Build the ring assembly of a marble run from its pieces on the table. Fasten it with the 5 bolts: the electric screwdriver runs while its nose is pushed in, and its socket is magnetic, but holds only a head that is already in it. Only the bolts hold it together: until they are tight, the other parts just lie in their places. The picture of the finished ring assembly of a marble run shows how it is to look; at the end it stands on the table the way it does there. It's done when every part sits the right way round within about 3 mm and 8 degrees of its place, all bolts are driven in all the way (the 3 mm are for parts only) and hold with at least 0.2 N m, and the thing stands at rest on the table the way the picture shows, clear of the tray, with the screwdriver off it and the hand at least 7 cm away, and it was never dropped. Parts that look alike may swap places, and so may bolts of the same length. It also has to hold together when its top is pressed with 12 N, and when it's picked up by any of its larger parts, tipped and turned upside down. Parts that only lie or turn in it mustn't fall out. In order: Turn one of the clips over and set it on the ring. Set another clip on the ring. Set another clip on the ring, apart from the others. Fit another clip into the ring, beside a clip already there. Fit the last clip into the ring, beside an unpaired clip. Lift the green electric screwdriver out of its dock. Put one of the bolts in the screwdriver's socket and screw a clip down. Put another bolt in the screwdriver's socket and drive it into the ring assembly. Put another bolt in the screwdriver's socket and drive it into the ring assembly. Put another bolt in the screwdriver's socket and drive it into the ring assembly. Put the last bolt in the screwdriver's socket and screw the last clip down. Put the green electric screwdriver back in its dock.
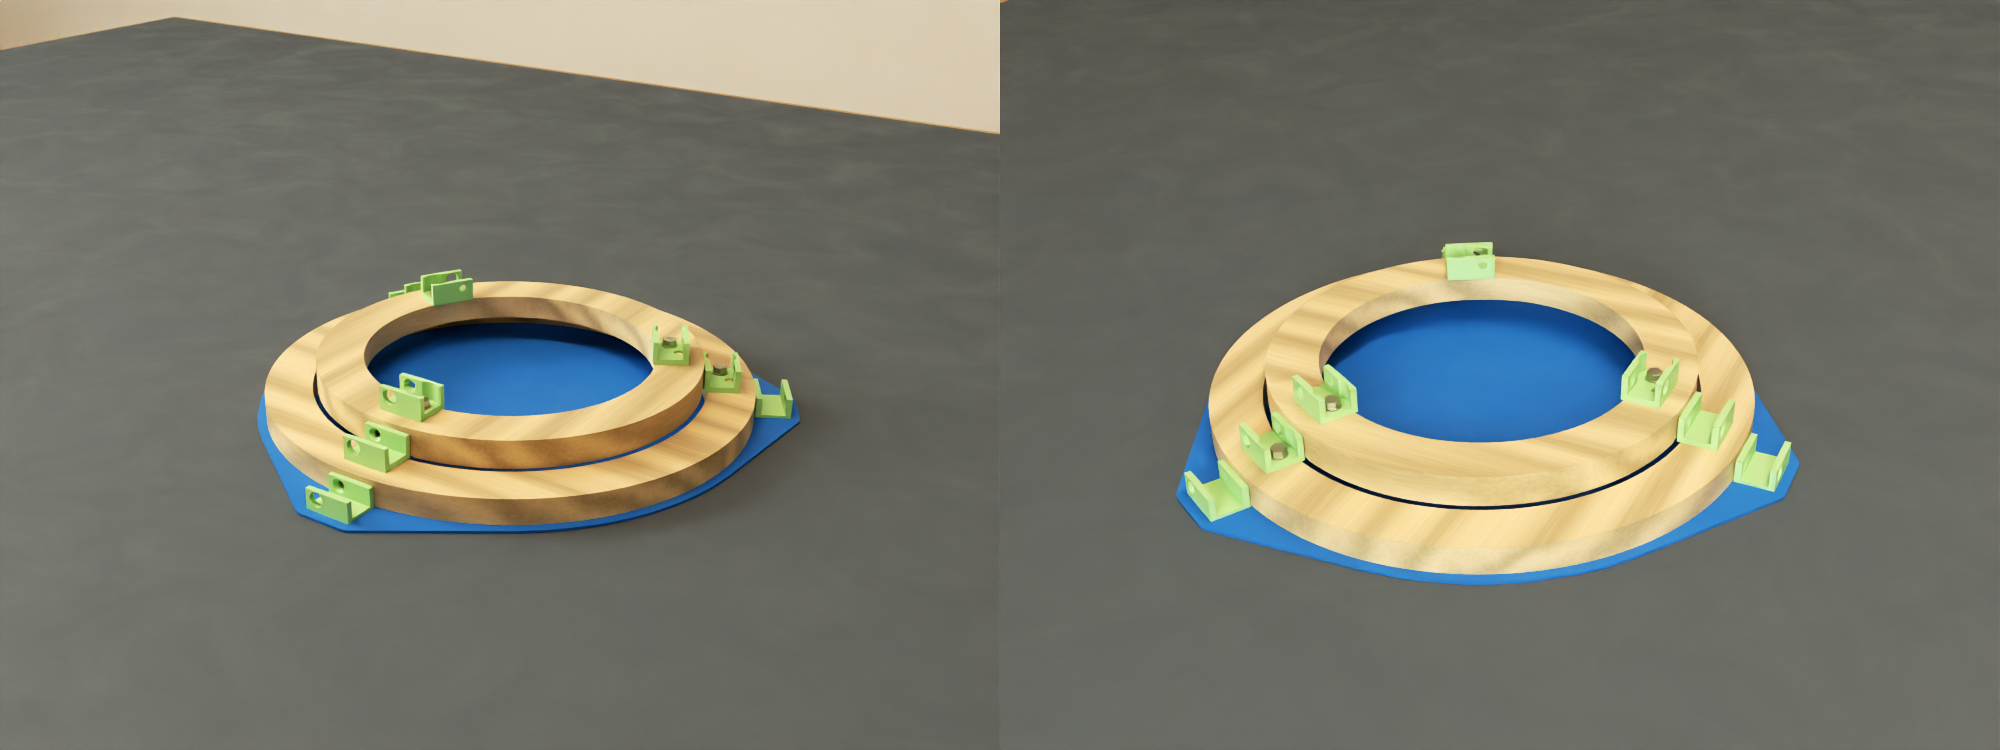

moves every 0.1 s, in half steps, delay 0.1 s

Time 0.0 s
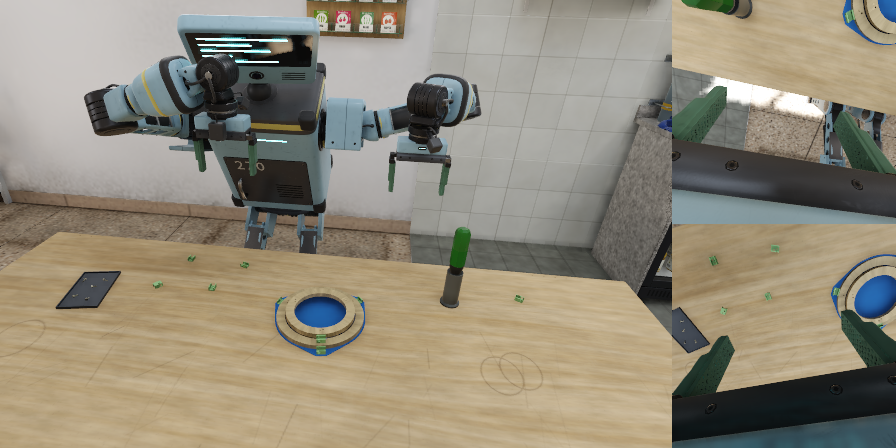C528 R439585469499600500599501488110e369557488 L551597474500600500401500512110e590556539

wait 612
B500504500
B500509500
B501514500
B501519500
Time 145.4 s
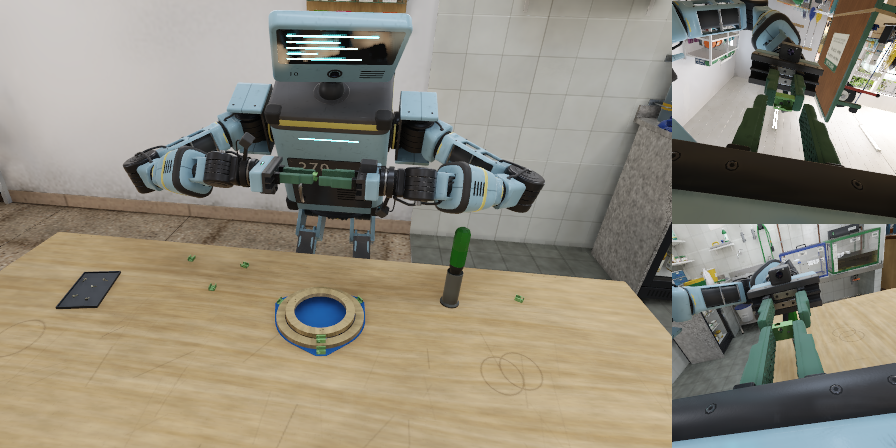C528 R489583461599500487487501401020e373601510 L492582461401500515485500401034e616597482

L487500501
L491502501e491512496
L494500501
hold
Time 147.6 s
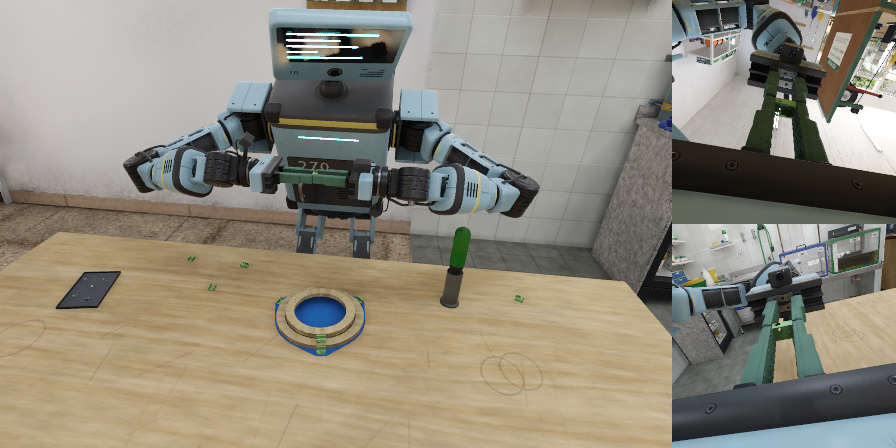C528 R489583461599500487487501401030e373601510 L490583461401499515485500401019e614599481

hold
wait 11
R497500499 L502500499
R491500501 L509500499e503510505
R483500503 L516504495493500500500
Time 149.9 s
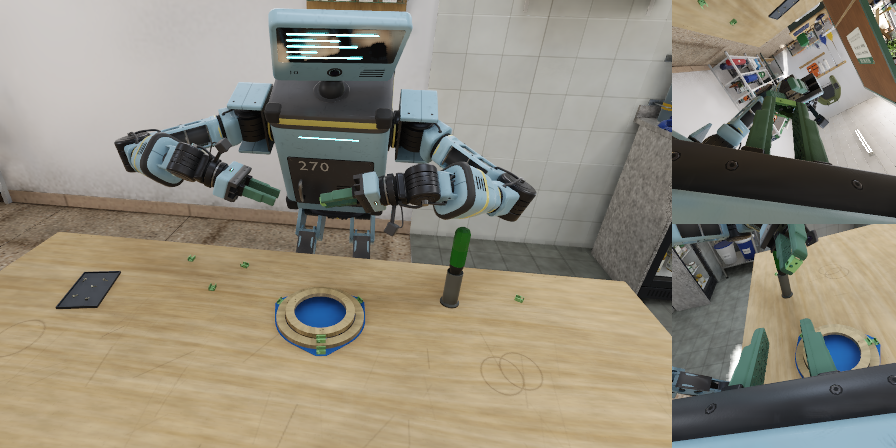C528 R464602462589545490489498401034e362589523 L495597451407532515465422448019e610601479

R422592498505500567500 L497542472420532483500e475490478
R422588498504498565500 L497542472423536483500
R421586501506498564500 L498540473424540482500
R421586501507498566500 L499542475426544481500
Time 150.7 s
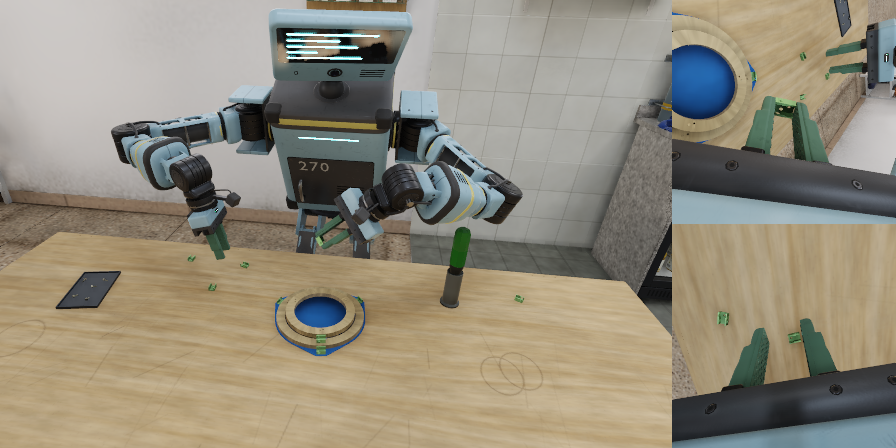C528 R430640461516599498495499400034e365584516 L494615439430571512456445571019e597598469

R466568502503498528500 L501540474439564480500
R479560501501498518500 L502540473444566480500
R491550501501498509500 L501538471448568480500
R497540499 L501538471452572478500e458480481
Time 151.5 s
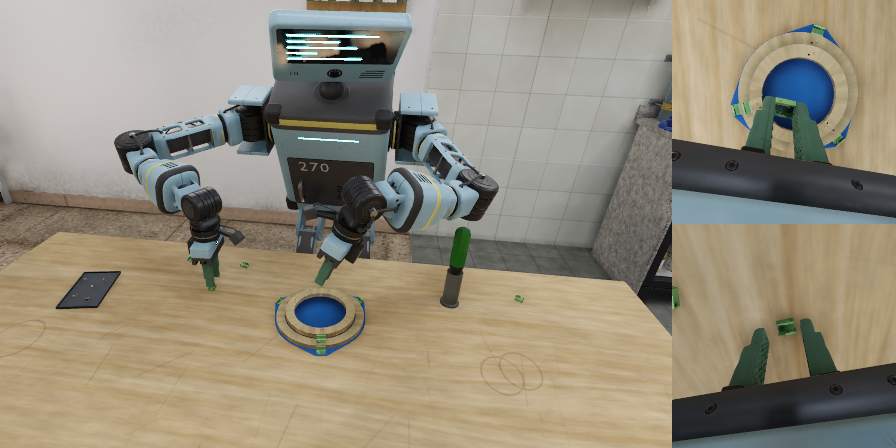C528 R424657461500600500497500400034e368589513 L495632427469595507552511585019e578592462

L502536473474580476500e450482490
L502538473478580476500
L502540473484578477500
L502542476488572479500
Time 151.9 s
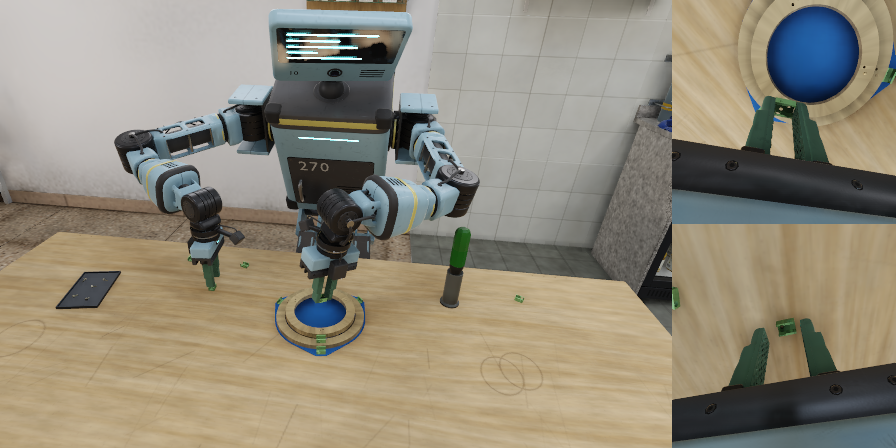C528 R424657461501600500497500400034e368588513 L495641421490599504593508537019e566590460

L502540480491560482500
L502536487495542487500
L501526495498520492500
L499514498
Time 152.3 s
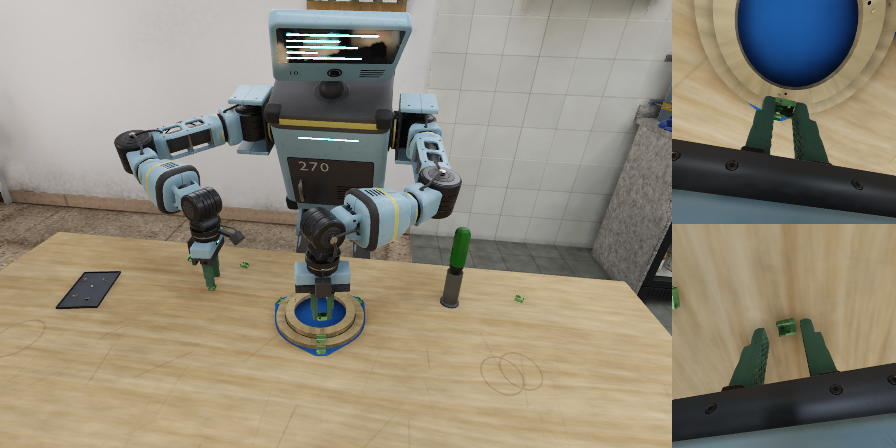C528 R424657461501600500497500400034e368588513 L496649418502600501600498505019e559591460

L500506500
hold
hold
hold
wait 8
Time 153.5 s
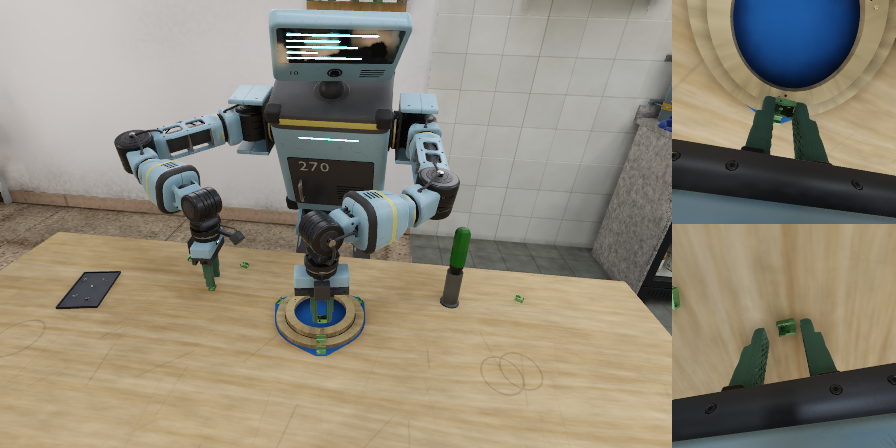C528 R424657461501600500497500400034e368588513 L496649418502600501600498505019e559591460

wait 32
L500502500
L498508501499500503500
L497512499
L499516498498500501500
L497518499498502501500
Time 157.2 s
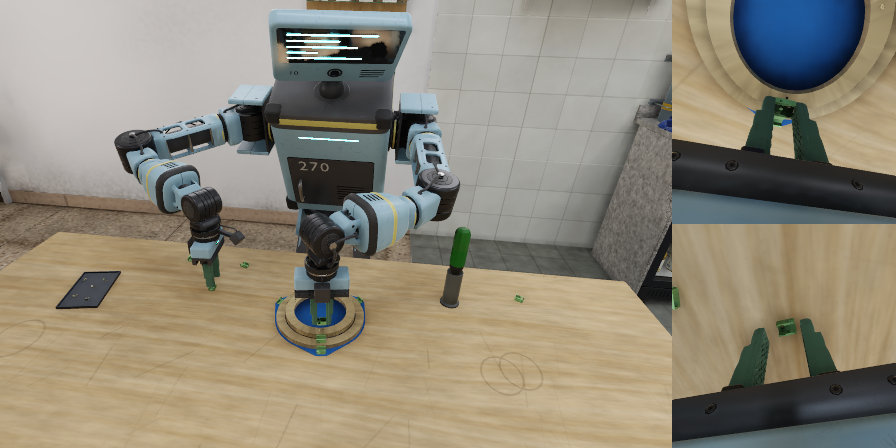C528 R424657461501600500497500400034e368588513 L495652418501600500600499505019e559593461

L498516501
L500510500498500501500e502498499
L500508500
L500504500
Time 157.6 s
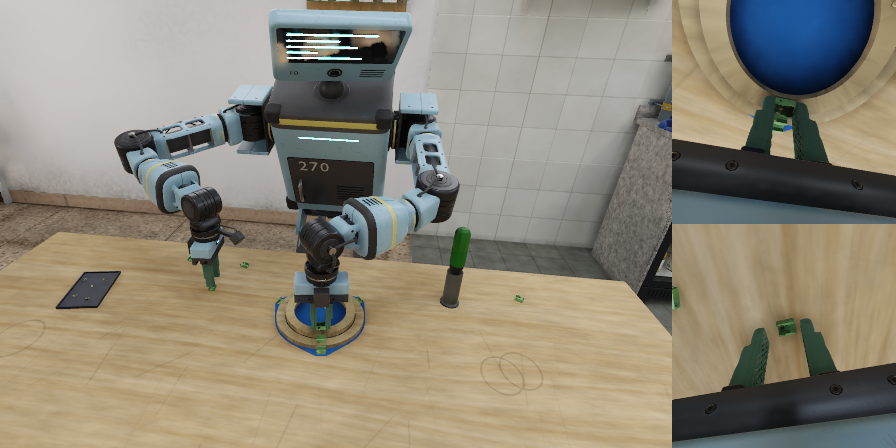C528 R424657461501600500497500400034e368588513 L495654418500600499600500504019e559593461

L501504502
L501504502
L498504501
L499502498
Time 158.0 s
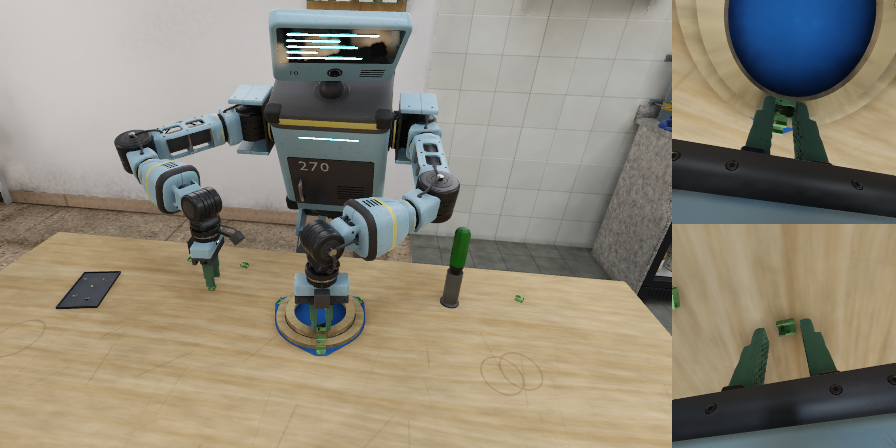C528 R424657461501600500497500400034e368588513 L495655418500600499600500504019e559594461

hold
L502502499
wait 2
L500504500
hold
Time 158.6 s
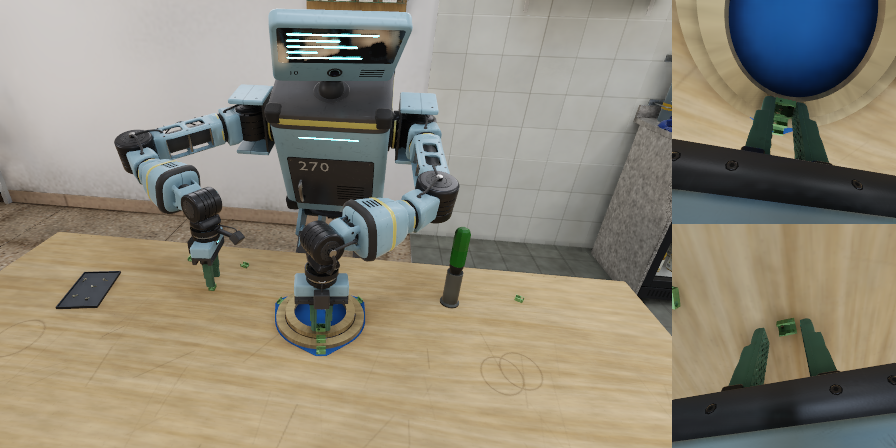C528 R424657461501600500497500400034e368588513 L495655418500600499600500504019e559594461

L500506500
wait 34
L502504499500500500514
L502502499500500500511
L500498500
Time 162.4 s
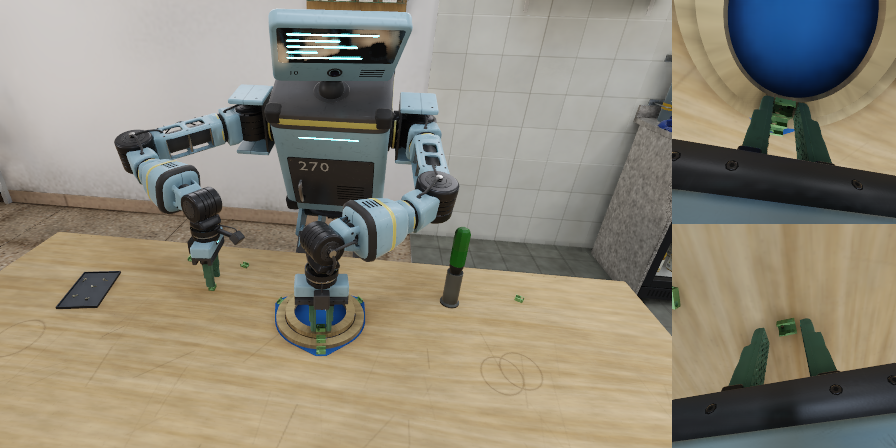C528 R424657461501600500497500400034e368588513 L495656418500600499600500504030e559594461

hold
hold
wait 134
L500498500
L500490500
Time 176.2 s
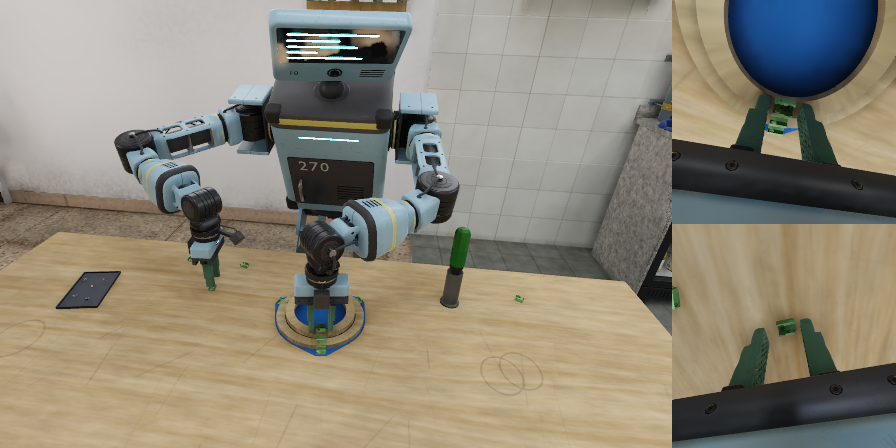C528 R424657461501600500497500400034e368588513 L495655418500600499600500504030e559594461

L502478499
L509462499500496500500
L525452499500488500504
L555458498500474500500
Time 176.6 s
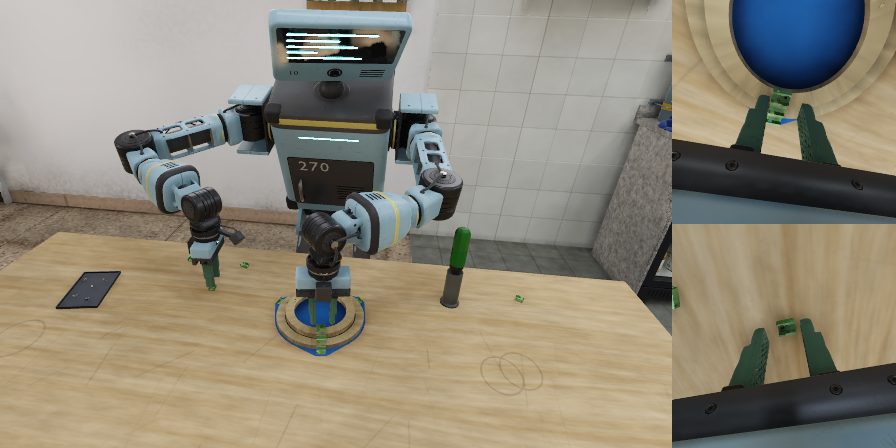C528 R424657461501600500497500400034e368588513 L498648418500600499600500509034e563590460

L580472497503462501500
L596486496503454501500e586492507
L601496498500450500500
L604498498500450500500
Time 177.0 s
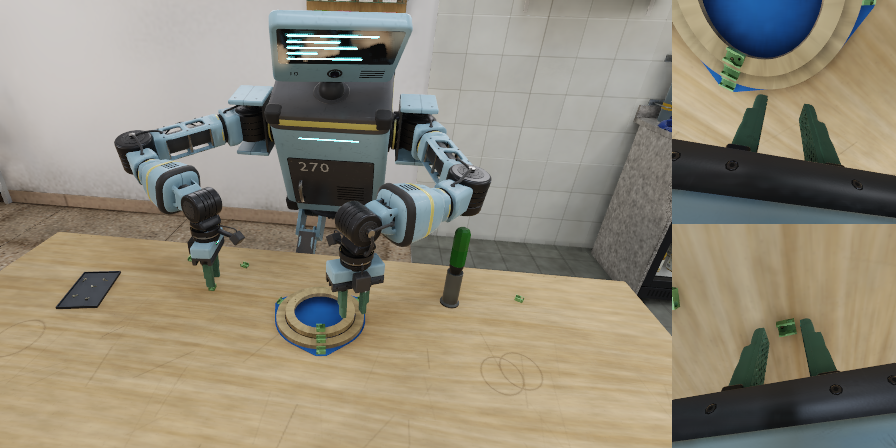C528 R424657461501600500497500400034e368589513 L518644417500600499591501541034e581589462

L606498497500450500500
L606500497502450499500
L604502498502450499500e571494532
L603502497502450499500
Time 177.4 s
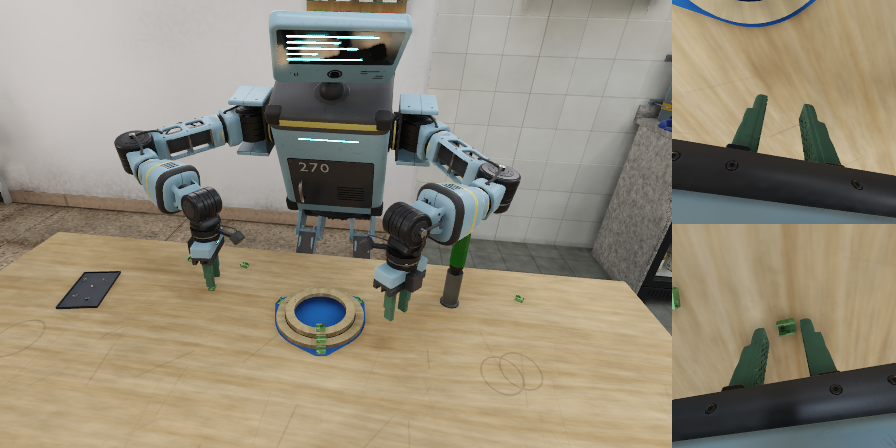C528 R424657461501600500496500400034e368588513 L541644417500600500568500573034e599589468

L603500497500450500500
L603502497500450500500
L604500498500450500500
L604500503500450500500
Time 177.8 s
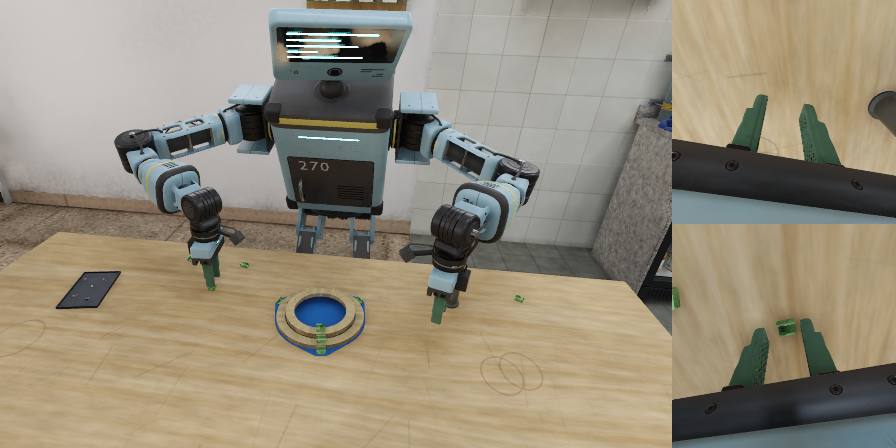C528 R424657461501600500497500400034e368588513 L564644416500600500535501594034e612589477

L603500508500450500500e552490541
L600502519502448499500
L597502530502446499500
L592500545500446500500
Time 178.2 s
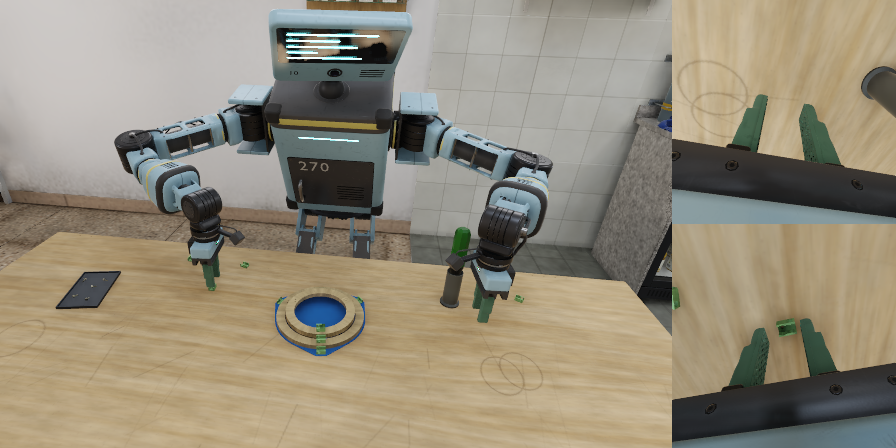C528 R424657461501600500497500400034e368588513 L587644420500600500496500600034e624587488

L588500557500446500500
L579498567500446500500
L574500572500448500500
L570500575500450500500
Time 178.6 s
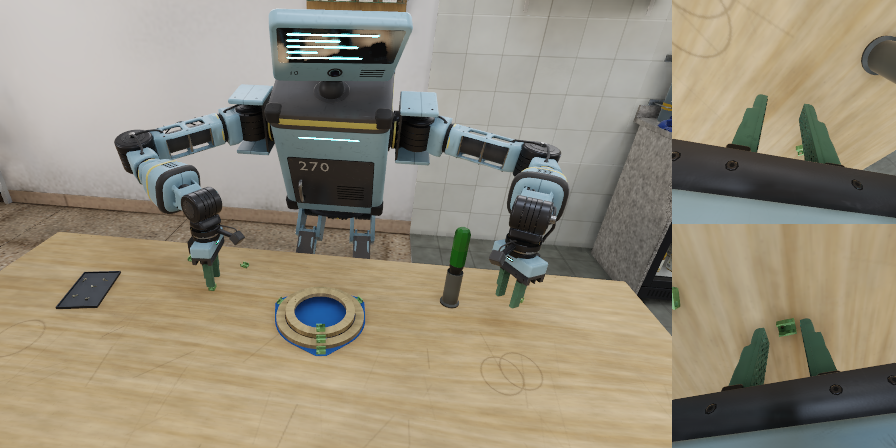C528 R424657461501600500497500400034e368588513 L605644434500600499456501590034e636585505

L568500576503452501500
L565506573503454501500
L557518564500458500500
L545532552500466500500
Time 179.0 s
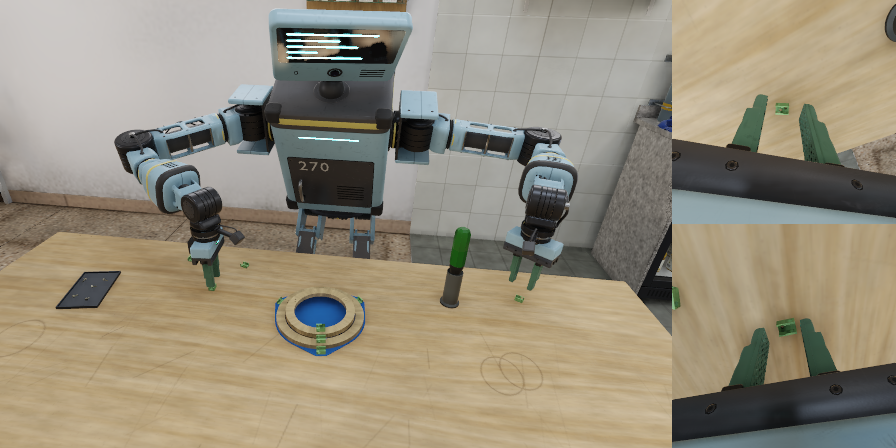C528 R424657461501600500497500400034e368588513 L619646450500600500427500568034e643580523

L529542536500478500500
L516546519
L506540506500498500500
L500528500
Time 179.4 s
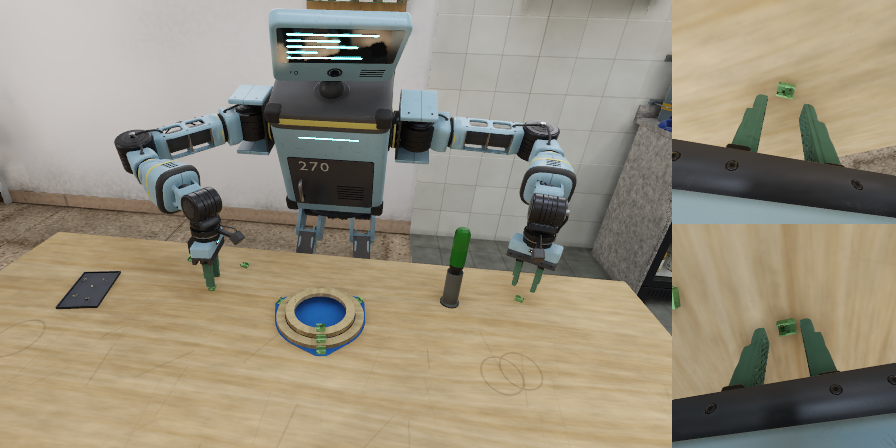C528 R424657461501600500496500400034e368588513 L623655455500600500420500560034e644579527

L500516500
hold
L500502500
hold
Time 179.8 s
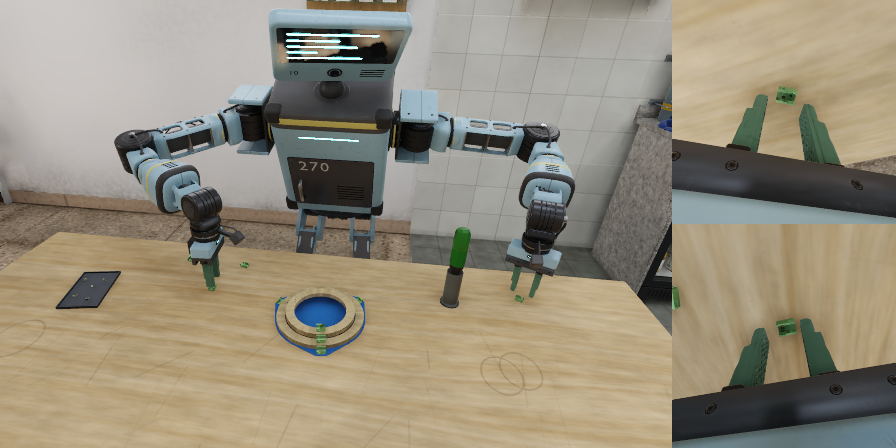C528 R424657461501600500497500400034e368588513 L623657455500600499420500560034e644579526

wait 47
R500506500
R499512498500502500500
R499518498
R497522499
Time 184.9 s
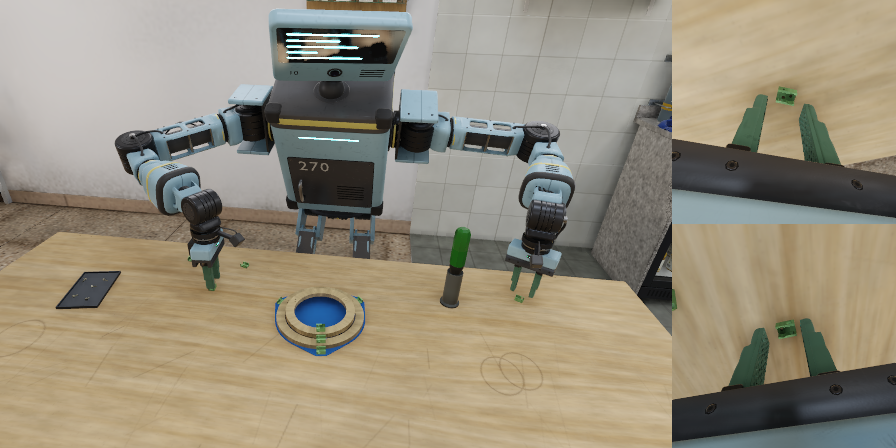C528 R424659461501600500496500400034e368589513 L623657455500600499420500560034e644579526

R499518498
R500510500
hold
R500502500
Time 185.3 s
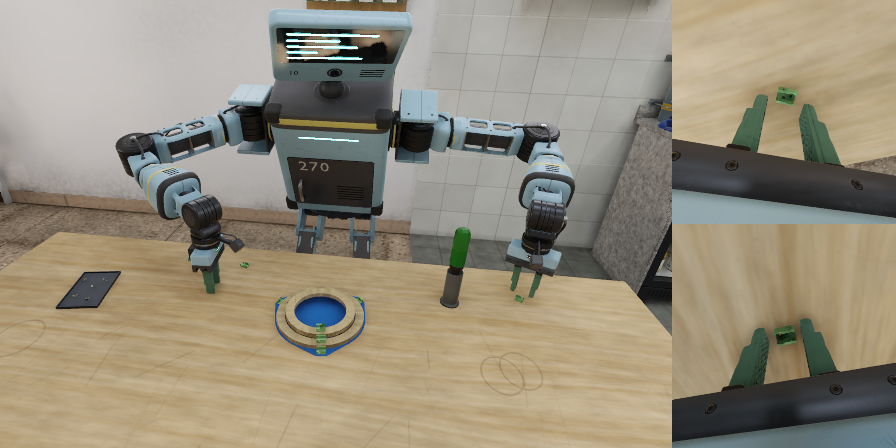C528 R424662461501600500496500400034e368591513 L623657455500600499420500560034e644579526

R500500500500502500466
hold
R500500500
hold
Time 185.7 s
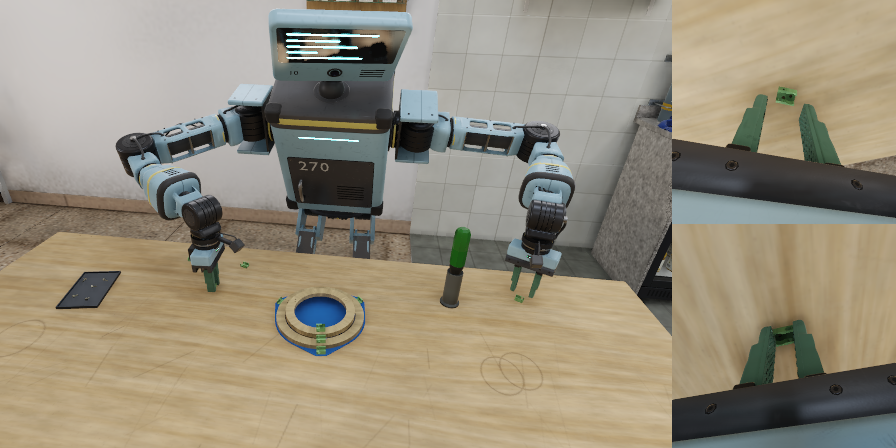C528 R424662461501600500495500400019e368591513 L623657455500600499420500560034e644579526

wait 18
R500492500
R500480500
R502462499
R506450499500498500500
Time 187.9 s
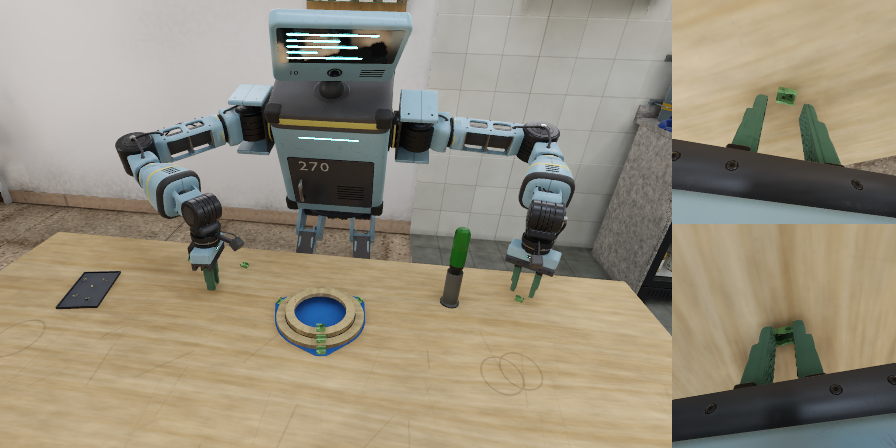C528 R424659461501600500495500400019e368589513 L623657455500600499420500560034e644579526

R520440495500494500500
R540440493500492500500
R565454487500488500500
R583474483500482500500
